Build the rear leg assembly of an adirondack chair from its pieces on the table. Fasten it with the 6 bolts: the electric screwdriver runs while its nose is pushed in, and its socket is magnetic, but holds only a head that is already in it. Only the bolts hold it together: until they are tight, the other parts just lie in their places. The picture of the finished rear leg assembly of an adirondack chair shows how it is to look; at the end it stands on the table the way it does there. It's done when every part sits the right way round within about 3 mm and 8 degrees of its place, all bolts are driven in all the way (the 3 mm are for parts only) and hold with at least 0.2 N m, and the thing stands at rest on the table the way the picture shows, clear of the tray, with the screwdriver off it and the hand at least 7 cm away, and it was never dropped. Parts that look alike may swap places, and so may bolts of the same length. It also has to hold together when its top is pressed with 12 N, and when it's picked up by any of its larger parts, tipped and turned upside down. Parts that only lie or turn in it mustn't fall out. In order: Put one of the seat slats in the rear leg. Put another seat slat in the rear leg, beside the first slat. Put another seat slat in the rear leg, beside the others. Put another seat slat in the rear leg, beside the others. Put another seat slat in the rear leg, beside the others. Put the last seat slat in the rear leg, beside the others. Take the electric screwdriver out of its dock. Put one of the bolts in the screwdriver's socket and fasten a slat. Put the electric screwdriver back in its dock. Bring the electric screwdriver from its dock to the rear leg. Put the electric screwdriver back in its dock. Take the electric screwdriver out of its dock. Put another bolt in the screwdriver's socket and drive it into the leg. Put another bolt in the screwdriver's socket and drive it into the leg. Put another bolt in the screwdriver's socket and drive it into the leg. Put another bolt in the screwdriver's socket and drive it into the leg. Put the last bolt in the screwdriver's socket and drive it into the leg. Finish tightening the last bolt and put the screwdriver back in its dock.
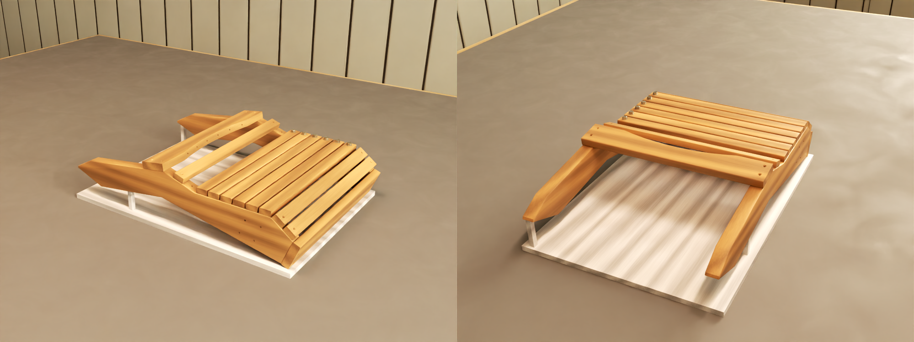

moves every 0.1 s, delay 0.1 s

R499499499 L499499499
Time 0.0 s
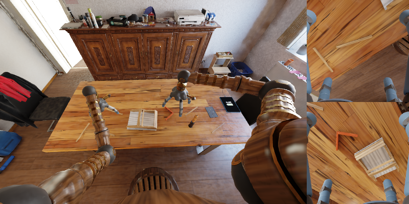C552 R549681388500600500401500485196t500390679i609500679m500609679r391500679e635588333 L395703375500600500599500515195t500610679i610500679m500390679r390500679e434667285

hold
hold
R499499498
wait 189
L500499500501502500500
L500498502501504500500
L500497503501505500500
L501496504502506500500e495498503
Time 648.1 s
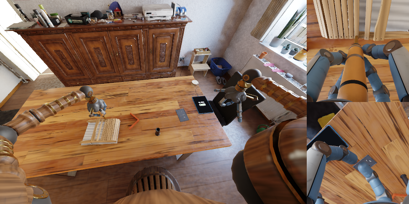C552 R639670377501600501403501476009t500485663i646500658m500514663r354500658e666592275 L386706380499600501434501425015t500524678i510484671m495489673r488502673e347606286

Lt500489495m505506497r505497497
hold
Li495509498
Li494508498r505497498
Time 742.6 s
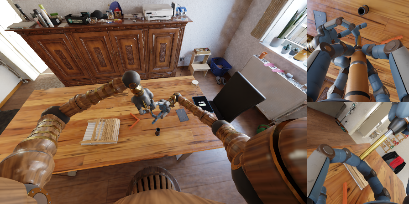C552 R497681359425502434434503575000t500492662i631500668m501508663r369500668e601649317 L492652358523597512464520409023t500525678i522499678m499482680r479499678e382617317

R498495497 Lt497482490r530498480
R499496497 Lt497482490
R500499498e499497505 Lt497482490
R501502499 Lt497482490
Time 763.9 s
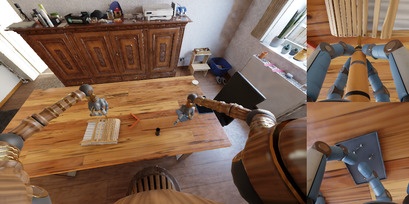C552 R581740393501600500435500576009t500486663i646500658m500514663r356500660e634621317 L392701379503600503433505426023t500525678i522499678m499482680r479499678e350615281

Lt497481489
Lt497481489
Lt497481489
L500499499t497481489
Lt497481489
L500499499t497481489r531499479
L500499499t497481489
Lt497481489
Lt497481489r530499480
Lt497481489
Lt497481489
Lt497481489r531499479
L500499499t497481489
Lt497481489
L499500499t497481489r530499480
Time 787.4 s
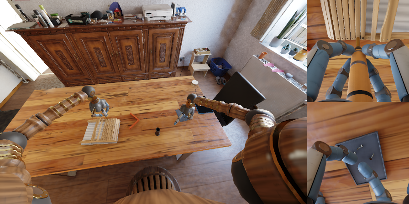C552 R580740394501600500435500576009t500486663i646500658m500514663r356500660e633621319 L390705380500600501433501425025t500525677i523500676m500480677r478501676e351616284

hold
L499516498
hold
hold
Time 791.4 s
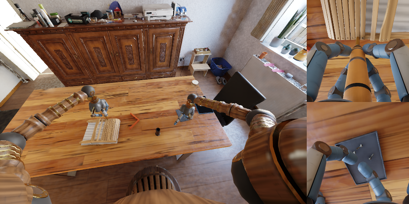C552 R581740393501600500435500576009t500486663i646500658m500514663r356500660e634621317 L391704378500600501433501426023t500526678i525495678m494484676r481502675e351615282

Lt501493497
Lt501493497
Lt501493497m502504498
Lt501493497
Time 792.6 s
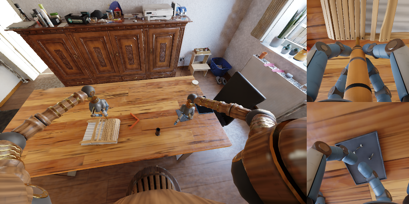C552 R581740393501600500435500576009t500486663i646500658m500514663r356500660e634621317 L391705378500600501433501426023t500526678i525494677m494484676r481503675e351615283

Lt501493497
Lt501493496
Lt501493496r502500499
Lt501493496
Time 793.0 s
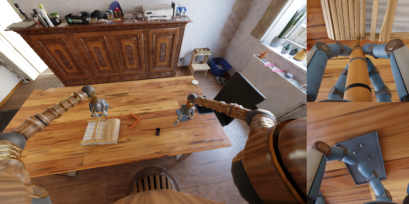C552 R581740393501600500435500576009t500486663i646500658m500514663r356500660e634621317 L391705378500600501433501426023t500526678i525494677m494484676r480504676e351615283

Lt501493496m501503498
Lt501493497m500503499
Lt501493497
Lt501493497m501503499
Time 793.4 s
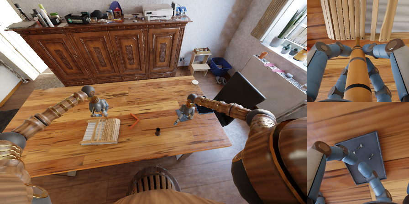C552 R581740393501600500435500576009t500486663i646500658m500514663r356500660e634621317 L391705378500600501433501426023t500526678i525494677m493484676r481503676e351615283

Lt501493496
Lt501493496
Lt501493496
Lt501493497i490504495
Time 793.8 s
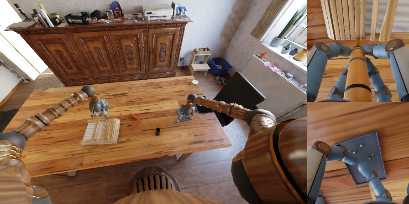C552 R581740393501600500435500576009t500486663i646500658m500514663r356500660e634621317 L391705378500600501433501426023t500526677i525494677m493484676r481503676e351615283

Lt501493497
Lt501493497
Lt501493496
Lt501493496r501500499
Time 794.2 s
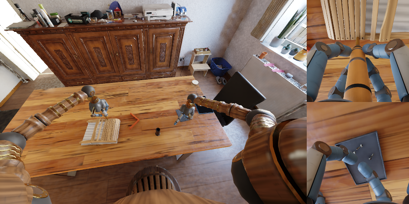C552 R581740393501600500435500576009t500486663i646500658m500514663r356500660e634621317 L391705378500600501433501426023t500526678i525494677m493484676r481503676e351615283

Lt501493496
Lt501493497
Lt501491496i487504494m501506497r505500498
L500497499t501489494i484504491m501510494r509499496
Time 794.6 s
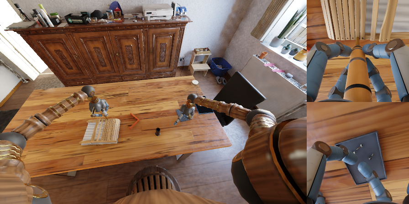C552 R581740393501600500435500576009t500486663i646500658m500514663r356500660e634621317 L391705378500600501433501426023t500526677i525494677m493484676r480503675e351615282

Lt501488494i483504491
L499497502t501488494
L499497504t501489494m501509495r507500496
Lt501489494
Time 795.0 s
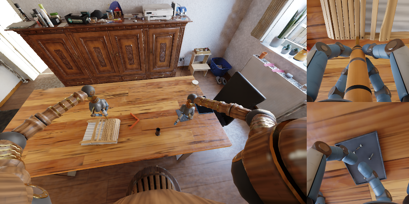C552 R581740393501600500435500576009t500486663i646500658m500514663r356500660e634621317 L391704379500600501433501426022t500525677i524494677m493484675r481503675e351615283

Lt501492496i489503495m501506497r505500497
Lt500498499i497501499m500501499r501500499
Lt500501500i501500500m500499500r499500500
Lt500501500i501500500m500498500r499500500
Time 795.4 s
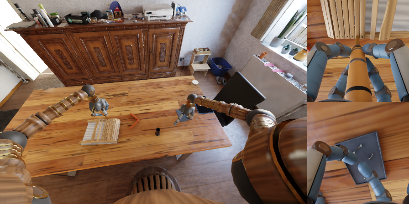C552 R581740393501600500435500576009t500486663i646500658m500514663r356500660e634621317 L391704379500600500433501426023t500527678i525494678m492484676r481503676e352615284

Lt500502500i502500500m501498500r498500500
Lt500502499i502500499m501497500r497500500
Lt500504499i504501499m500496500r496500500
Lt500502500i503501500m501495501r495500501
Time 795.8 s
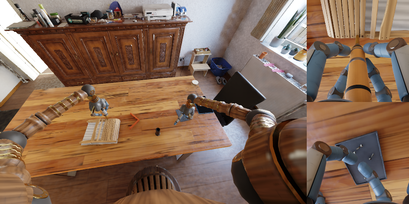C552 R581740393501600500435500576009t500486663i646500658m500514663r356500660e634621317 L391704380500600501433501426029t500529677i527493677m493481676r478503676e351615284

Li502502501m502493501r494499501
Lt500501501i502504501m504491502r494498502
Lt500501501i502504501m505492502r494498502
L501499496t500501501i502504501m504494502r496498502
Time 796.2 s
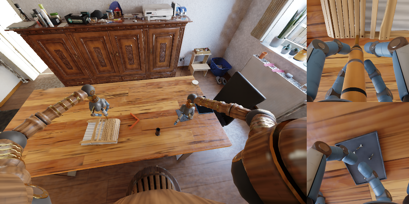C552 R581740393501600500435500576009t500486663i646500658m500514663r356500660e634621317 L391704380500600501433501426039t500531678i531497678m496472677r471502677e351615284

L501498494t500501501r497499501
Lm501498501
L500500498
L500502498m501499500
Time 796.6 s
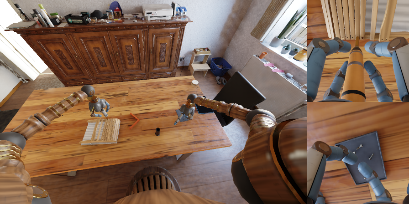C552 R581740393501600500435500576009t500486663i646500658m500514663r356500660e634621317 L391704378500600501433501426045t500533679i532500678m499468679r468500679e351615283

L500502498
L500501499
Lt500499500m500501500
Lt500495500i496500500m500504500r504500500
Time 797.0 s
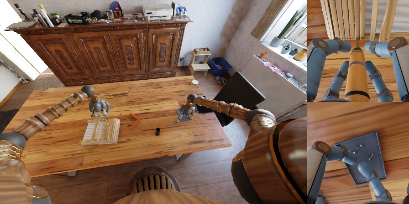C552 R580740393501600500435500576009t500486663i646500658m500514663r356500660e634621317 L391705378500600501433501426045t500532679i532500678m500468679r468500679e351616283

Lt500495500
Lt500495500i496500500m500505500r504500500
Lt500495500i496500500m500505500r505500500
Lt500495500i496500500m500505500
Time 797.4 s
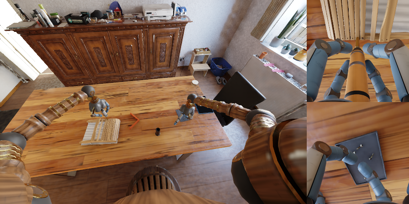C552 R580740393501600500435500576009t500486663i646500658m500514663r356500660e634621317 L391705378500600501433501426035t500527679i528500679m500472679r472500679e351616283

Lt500495500i495500500m500505500r505500500
Lt500495500i495500500m500505500r505500500
Lt500499500i495500500m500500499r505500500
Lt500497498i498500499m500503498r502500499
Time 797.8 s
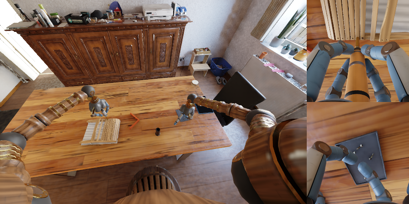C552 R580740393501600500435500576009t500486663i646500658m500514663r356500660e634621317 L391704378500600501433501426027t500522680i524500679m500475680r476500679e351616283

Lt500492496i491500495m500511495r509500495
Lt500488493i484500491m500518491r515500491
Lt500486492i481500489m500521489r519500489
Lr518499490
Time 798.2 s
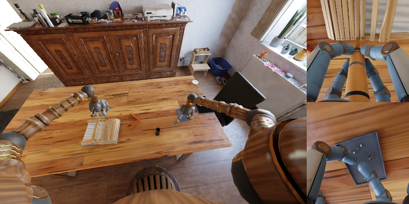C552 R580740393501600500435500576009t500486663i646500658m500514663r356500660e634621317 L391705378500600501433501426025t500521679i523500678m500476679r478501678e351616283

Lt500487493
hold
Li482500490
hold
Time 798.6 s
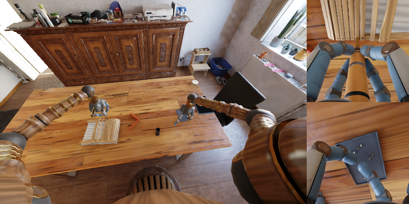C552 R581740393501600500435500576009t500486663i646500658m500514663r356500660e634621317 L391705378500600501433501426025t500521678i522500678m500476679r478501678e351616283

hold
hold
hold
hold
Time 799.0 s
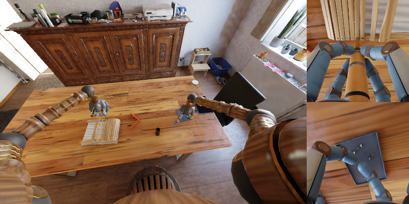C552 R581740393501600500435500576009t500486663i646500658m500514663r356500660e634621317 L391705378500600501433501426025t500521678i522500678m500476679r478501678e351616283

hold
hold
hold
hold
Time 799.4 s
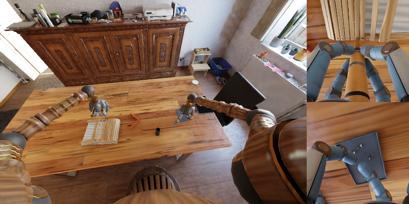C552 R581740393501600500435500576009t500486663i646500658m500514663r356500660e634621317 L391705378500600501433501426025t500521678i522500678m500476679r478501678e351616283

hold
hold
Lm501520489
hold
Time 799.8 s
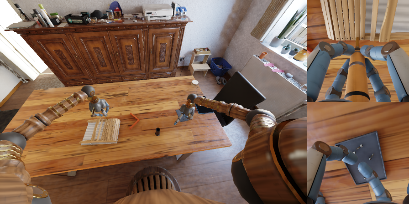C552 R580740393501600500435500576009t500486663i646500658m500514663r356500660e634621317 L391705378500600501433501426025t500521678i522500678m500476679r478501678e351616283

hold
hold
hold
hold
